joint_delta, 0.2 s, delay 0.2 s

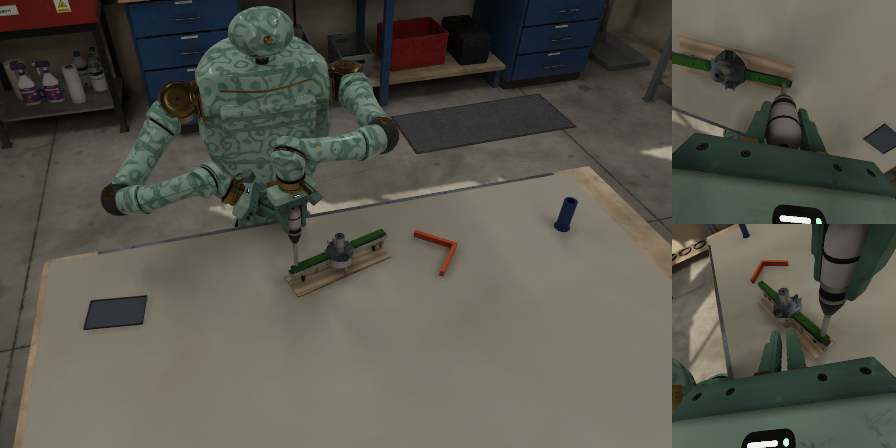R joints 52 44 -47 131 -127 69 -25, 432 -37 189, 22 80 -56, 96 -27 0, 9. L joints 101 6 -76 80 133 -129 -46, 517 -13 225, 0 0 -100, 25 -97 0, 36. Torso joints 250. Base. Camera 1556 -194 1159, -72 20 -66, 27 96 0

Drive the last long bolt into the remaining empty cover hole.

R501500500499501501499501 L496498499496498500496490
